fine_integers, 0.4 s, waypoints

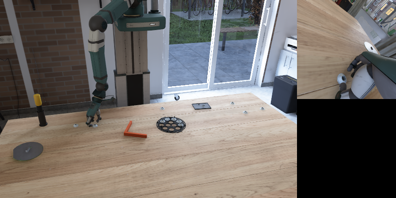R 389 -312 10, 0 1 -100, 70 -72 -1, 23, tips 17 20 107, 16 73 108, 7 44 74. Base. Camera 1682 -269 803, -87 20 -45, 22 97 -1
38862,-31185,1019,-29013,-11811,11,2319,1658,2021,10669,1646,7297,10786,658,4383,7445,0,0,0

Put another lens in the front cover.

38671,-31260,-615,-29076,-11826,24,2315,1613,2081,10669,1620,7300,10777,659,4384,7456,-1,0,-1
